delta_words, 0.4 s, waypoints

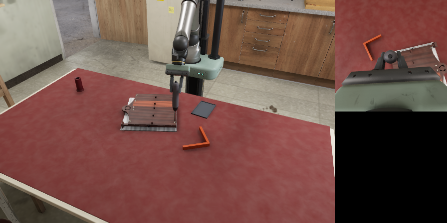R 40 637 1063, -11 81 -57, -98 0 19, 31. Base. Camera 1616, 0 58 81, 100 0 0

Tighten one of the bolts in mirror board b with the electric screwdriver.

R down 6 tipaway 0 close 31 B500500500
